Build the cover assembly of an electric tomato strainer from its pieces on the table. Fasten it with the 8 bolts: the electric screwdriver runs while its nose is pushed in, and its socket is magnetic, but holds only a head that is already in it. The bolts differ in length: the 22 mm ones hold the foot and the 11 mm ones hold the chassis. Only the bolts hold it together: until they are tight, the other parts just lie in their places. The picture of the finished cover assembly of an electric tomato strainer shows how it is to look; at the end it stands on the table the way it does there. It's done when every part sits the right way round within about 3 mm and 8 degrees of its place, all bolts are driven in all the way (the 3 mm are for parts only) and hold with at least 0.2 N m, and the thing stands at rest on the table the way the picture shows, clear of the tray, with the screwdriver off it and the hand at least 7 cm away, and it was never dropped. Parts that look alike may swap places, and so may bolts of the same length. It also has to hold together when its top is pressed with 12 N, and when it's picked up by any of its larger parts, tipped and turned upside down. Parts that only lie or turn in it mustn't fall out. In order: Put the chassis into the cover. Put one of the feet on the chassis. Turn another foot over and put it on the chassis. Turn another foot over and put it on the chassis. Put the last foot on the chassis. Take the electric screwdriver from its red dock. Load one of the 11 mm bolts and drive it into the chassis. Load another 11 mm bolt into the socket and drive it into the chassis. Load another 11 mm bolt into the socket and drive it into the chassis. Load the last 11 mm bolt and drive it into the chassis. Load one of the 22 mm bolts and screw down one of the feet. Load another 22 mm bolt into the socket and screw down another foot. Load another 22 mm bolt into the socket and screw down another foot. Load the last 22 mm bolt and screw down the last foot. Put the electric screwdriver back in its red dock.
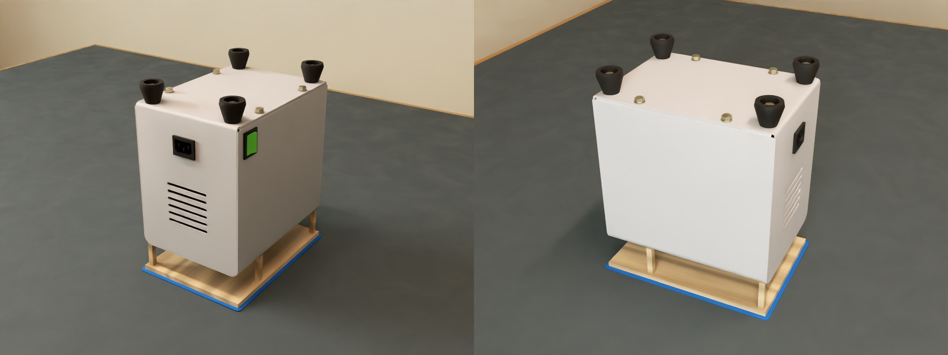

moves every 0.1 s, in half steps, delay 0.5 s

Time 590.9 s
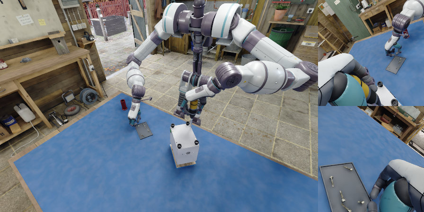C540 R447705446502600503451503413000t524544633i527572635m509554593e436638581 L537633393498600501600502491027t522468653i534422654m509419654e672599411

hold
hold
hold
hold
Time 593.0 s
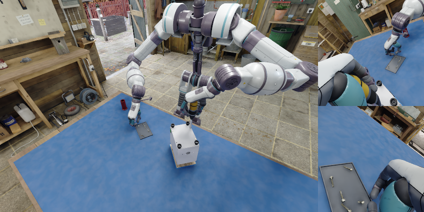C540 R447705446502600503451503413000t524544633i527572635m509554593e436638581 L537634394498600501600502491027t522468653i534422654m509419654e672599411

Lt502470490
hold
L500502500
L500504500
L500506500
L500508500t503470490
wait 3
L502506501
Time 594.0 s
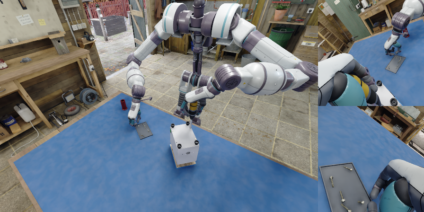C540 R447705446502600503451503413000t524544633i527572635m509554593e436637581 L537634394498600501600502491027t522468653i535422654m510419654e672599411

hold
hold
L500504500
hold
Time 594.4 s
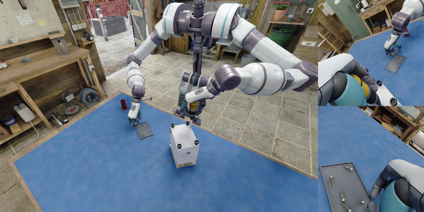C540 R447705446502600503451503413000t524544633i527572635m509554593e436638581 L537635394498600501600502491027t522467653i535422654m510419654e672599411

Le497512503
L500506500
hold
hold
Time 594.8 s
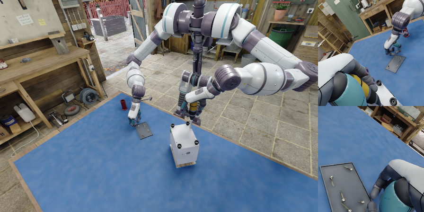C540 R447705446502600503451503413000t524544633i527572635m509554593e436638581 L537635394498600501600502491027t523467653i535422654m510419654e673599411

L500506500
hold
L500506500
L500506500
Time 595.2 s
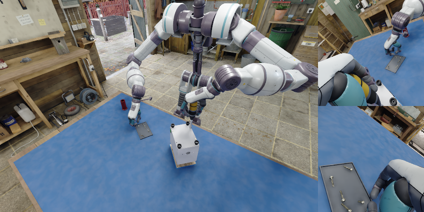C540 R447705446502600503451503413000t524544633i527572635m509554593e436638581 L537635394498600501600502491027t523467653i535422654m510419654e672601411

hold
L500506500
hold
L500506500
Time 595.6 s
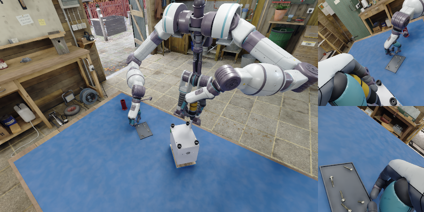C540 R447705446502600503451503413000t524544633i527572635m509554593e436638581 L537635394498600501600502491027t523467653i535422654m510419654e672601411

L500508500
hold
hold
hold
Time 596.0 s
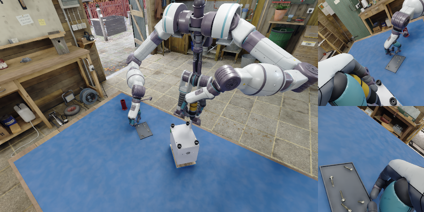C540 R447705446502600503451503413000t524544633i527572635m509554593e436638581 L537636394498600501600502491027t523467653i535422654m510419654e672601411

Li497514495
L500506500
hold
R505506497500494500500 L500506500t503469490
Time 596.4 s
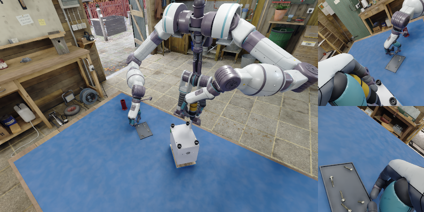C540 R447705446502600503451503413000t524544633i527572635m509554593e436638581 L537636394498600501600502491027t523467653i535422654m510419654e672601412

R513514493500486500500 Lt503468489
R516520490500480500500 L498508499
R518520489500478500500 Lt503468490
R515520492500484500500 L500506500
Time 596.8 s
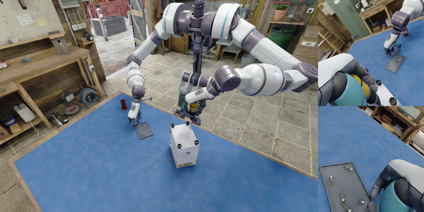C540 R447705446502600503451503413000t524544633i527572635m509554593e436638581 L537636394498600501600502491027t523468653i534422654m510419654e672601412

R509518492500490500500
R506516495500494500500 L500506500
R503512499
R500508500 Lt494468489i497517494
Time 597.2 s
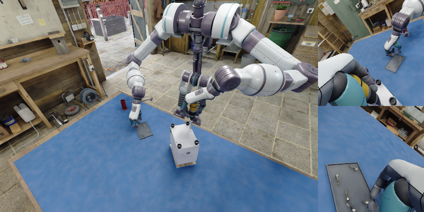C540 R450708444501600503461503408000t524544633i527572635m509554593e436637579 L537636394498600501600502491027t523467653i534422654m510419654e672601412

Lt490469489m499513494
Ri500501501 L499508502i497517495
Rt500501500 Lt497467489i497517495m499517493
Rt500504500i500497501 Lt500465488m499519493
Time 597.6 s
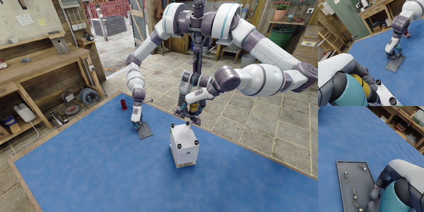C540 R452712443500600503468503405000t524544633i527572635m509554593e436638578 L537636393498600501600502492026t532467653i534420655m509422654e672601412

Rt500505500i500496501
Rt500505500 Lt502466489i498515495
Rt500504500i501496501 Lt502467489m500518492
Rt500500499i500499500 Lt502468489
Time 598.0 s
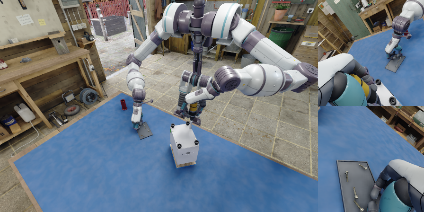C540 R452712443501600503468503405000t524544633i527572635m509554593e436638578 L537637394498600501600502491027t523467653i534422654m509419654e672601412

Rt500502499i500497499m500500498 Lt502469490i497514495m500518493
R502506501t501504497i501496497m500499496
Rt501506498i501495498
Rm500500496
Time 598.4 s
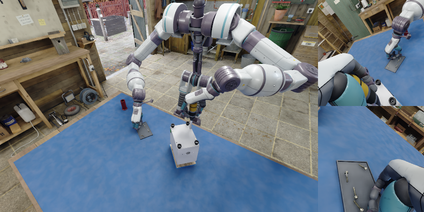C540 R452712443501600503468503405000t524548633i527568635m509554593e436638578 L537637394498600501600502491026t522467653i534422654m508419654e672601412

Rt500505498m500500496
R500500500m500500496
R500492500m500500496
R500482500m500500496 Lt502468489
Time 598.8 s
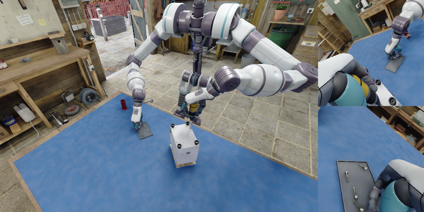C540 R452712443501600503468503405000t524550633i528567635m509554591e436638578 L537637394498600501600502491027t522467653i534422654m509419654e672601412

R498474499m500500496
R500474500m500500496
R502474501m500501497
R500482500m500501498
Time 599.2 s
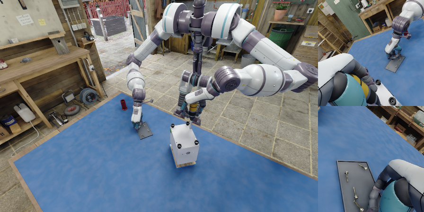C540 R452712443501600503468503405000t524550633i528567635m509554586e436638578 L537637394498600501600502491027t522467653i534422654m509419654e672601412

Rm500502498
R500500500
hold
hold
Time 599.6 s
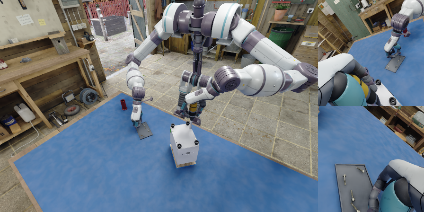C540 R452707443501600503468503405000t524550633i528567635m509554581e435637579 L537636394498600501600502491027t522467653i534422654m509419654e672601412

hold
hold
hold
hold
Ri501495497
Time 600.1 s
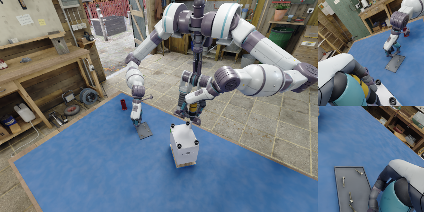C540 R452704444501600503468503405000t524550633i528567635m509556578e434636579 L537636394498600501600502491027t522467653i534422654m509419654e672601412

L500502500
Rt501504498 L502494501
L503482499
L501468498
L500454500
L499454502t502469490
L499466502
Lm499517493
L500496500
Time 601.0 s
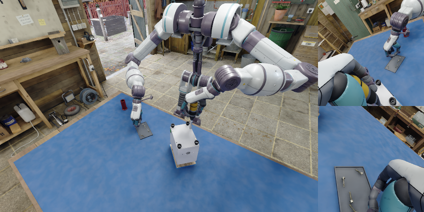C540 R452705443501600503468503405000t524550633i528567635m509556578e434636579 L537634394498600501600502491027t522468653i534422654m509419654e672600411

hold
hold
hold
hold
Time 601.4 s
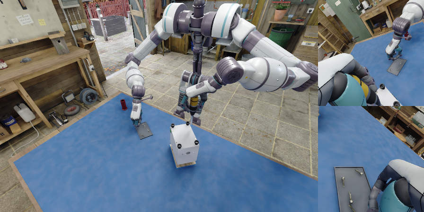C540 R452704443501600503468503405000t524550633i528567635m509556578e434636579 L537626394498600501600502491027t521468653i534422654m509419654e671598410

hold
hold
hold
hold
hold
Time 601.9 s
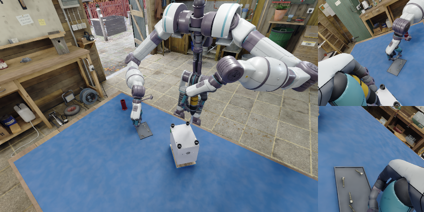C540 R452704443501600503468503405000t524550633i528567635m509556578e434636579 L537626394498600501600502491027t521467653i533422654m508419654e671598410

hold
Lt503469490
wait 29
Lm500518492
hold
hold
hold
hold
hold
hold
hold
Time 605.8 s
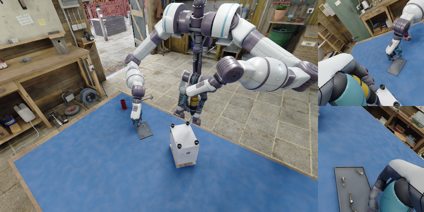C540 R452704443501600503468503405000t524550633i528567635m509556578e434636579 L537626394498600501600502491027t521468653i534422654m509419654e671598410

hold
Lt503469490
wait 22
R503492499499498502500 L494498505
R508474496498496506500 L485496514
R516462495494492513500e492490498 L473492525
R530464493492486520500 L463490537498500499500
R543470490492482527500 L456490547
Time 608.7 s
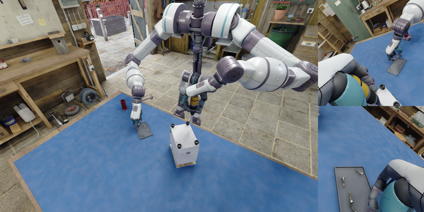C540 R452704443501600503468503405000t524550633i528567635m509556578e434636579 L537626394498600501600502491027t522468653i534422654m509419654e671598410

R547472490490480531500 L450488553
R547470490488480532500 L448486553
R545470489488480532500 L446486552
R548472488490480531500 L446488552
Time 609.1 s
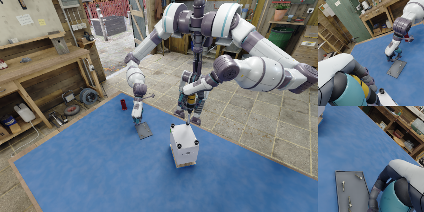C540 R454699442494600500472498404000t524550633i528567635m509556578e433635579 L533625397498600501600502491027t522468653i534422654m509419654e668600409

R546474487490480531500 L448490553
R545476489489480530500 L451492550498500499500
R545474491489480530500e509510490 L450488547
R545472491488480532500 L450488545
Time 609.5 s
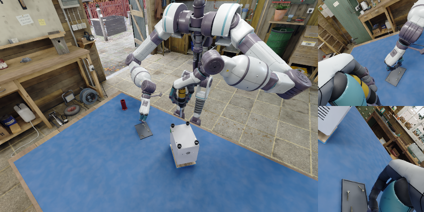C540 R463692440472596490488486402000t524550633i528567635m509556578e435637577 L523623408499600500600501491027t522468653i534422654m509419654e657606405

R543474488488480532500 L458494539
R543476490490480531500 L470504530
R541472490490480531500 L485512514
R542472488489480530500e502502486 L496516505
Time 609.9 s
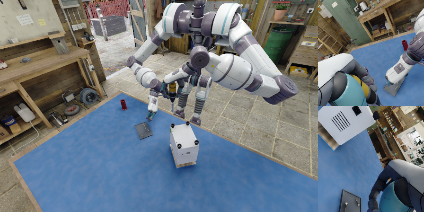C540 R472686436454586478507478403000t524550633i528567635m509556578e438640575 L511622419499600499600501491027t522468653i534422654m509419654e643611402

R543474488489480530500
R542474488488480532500
R541474490488480532500i501495497 Lm500517493
R541476490490480531500
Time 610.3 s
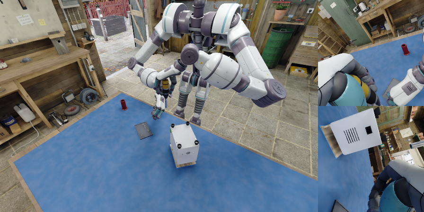C540 R482679433438569461529475408000t524550633i528567635m509556578e441643572 L503622427499600499600501491027t522468653i534422654m509419654e630615401

R541476490490480531500e497498482
R537476489489480530500
R535476488489480528500
R530478491490482524500
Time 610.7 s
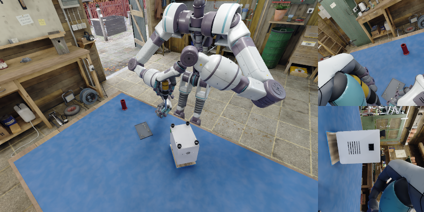C540 R491672430431549447548476416000t524550633i528566635m509556578e442644569 L503624427499600499600501491027t522468653i534422654m509419654e631616401

R521482492492488520500
R514490496496492513500
R507494498498496506500
R502498501499498502500
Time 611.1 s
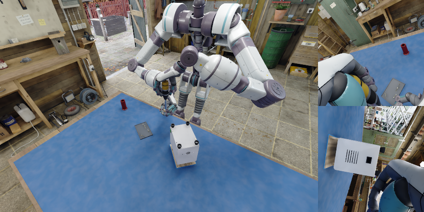C540 R499666427431529434564483425000t524550633i528566635m509556578e441644566 L503624427499600499600501491027t522468653i534422654m509419654e631616401

hold
hold
Rt502504498
hold
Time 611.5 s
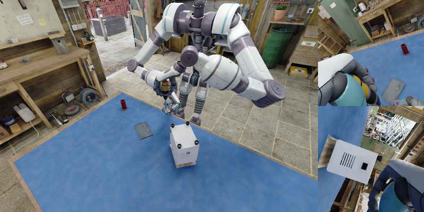C540 R503663426433519428571487430000t524550633i528566635m509556578e441643564 L503624427499600499600501491027t522468653i534422654m509419654e631616401

hold
Rt501504498
hold
hold
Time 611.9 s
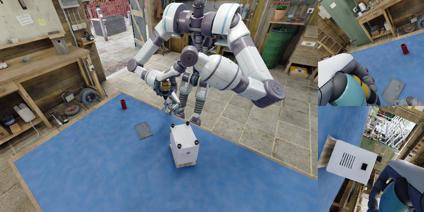C540 R503663426433519428571488431000t524550633i528566635m509556578e441643564 L503624427499600499600501491027t522468653i534422654m509419654e631616401

hold
hold
hold
hold
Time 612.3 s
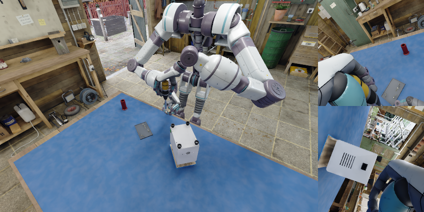C540 R503663426433519428571488431000t525550633i528566635m509556578e441643564 L503624427499600499600501491027t522468653i534422654m509419654e631616401

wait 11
Rm500500501
hold
hold
hold
hold
hold
hold
hold
hold
Lt503469490
hold
hold
hold
hold
hold
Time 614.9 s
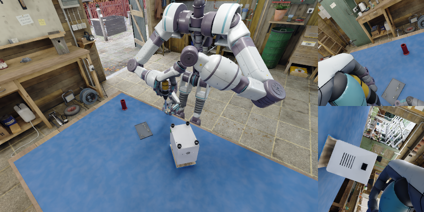C540 R503663426433519428571488431000t525550633i528566635m509556579e441643564 L503624427499600499600501491027t522468653i534422654m509419654e631616401

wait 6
Rt500503499i500496498
Ri500497498m500499501
Rm500499502
Rt500502499
Rm500500502
Rm500500502
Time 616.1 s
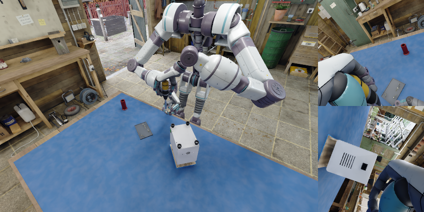C540 R503663426433519428571488431000t525550633i528566635m509556579e441643564 L503624427499600499600501491027t522468653i534422654m509419654e631616401

Rm500500502
Rm500500502
hold
hold
Lt502469490
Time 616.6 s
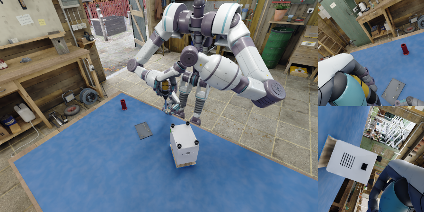C540 R503663426433519428571488431000t525550633i528566635m509555582e441643564 L503624427499600499600501491027t522468653i534422654m509419654e631616401

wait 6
L500500500500502500500
L502504501500508500500
L504508501500514500500
L504510501499518502500
L501510503499518502500
L501510503500516500500
L501508503500516500500
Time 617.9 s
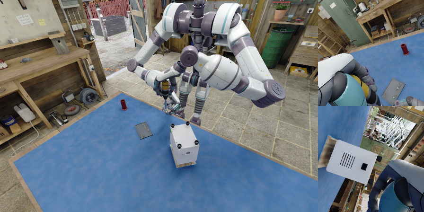C540 R503663426433519428571488431000t525550633i528566635m509555584e441643564 L503624427499600499599501490027t522468653i534422654m509419654e631616401

L501508503500518500500
L502508501500518500500
L502508501
L502506501500504500500
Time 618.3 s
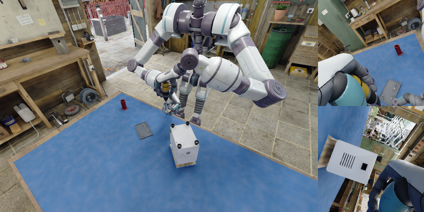C540 R503663426433519428571488431000t525550633i528566635m509555584e441643564 L504627427498600499597502477027t522468653i534422654m509419654e632616402

L500504500
R500498500 Lt501469490
L499500502
L500502500
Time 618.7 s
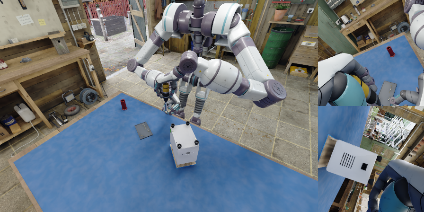C540 R503663426433519428571488431000t525550633i528566635m509555584e441643564 L504629427498600499594502466027t522468653i534422654m509419654e632616402

L500502500
L500500500i498513496
L499500502
L500502500
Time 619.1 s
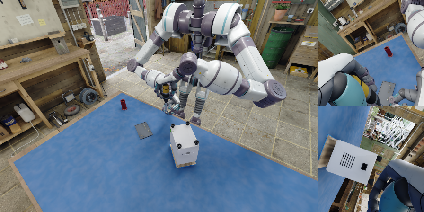C540 R503663426433519428571488431000t525550633i528566635m509555584e441643564 L504630427498600499594502465027t522468653i534422654m509419654e632617402

L500498500t502469490
hold
hold
hold
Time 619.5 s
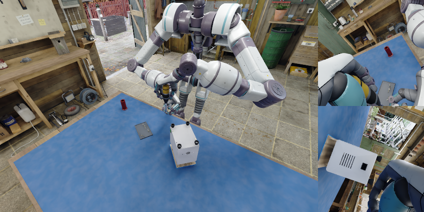C540 R503663426433519428571488431000t525550633i528566635m509555584e441643564 L504631427498600499594502465027t522468653i534422654m509419654e633617402

hold
hold
hold
hold
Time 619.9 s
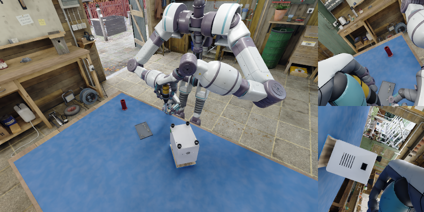C540 R503663426433519428571488431000t525550633i528566635m509555584e441643564 L504631427498600499594502465027t522468653i534422654m509419654e633617402

Lt502470490
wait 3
R500504500
R498510499
R500516500m500500499
R502520501
R502522501t500502499i500499500m500500498 L502496501
R503522499m500500498
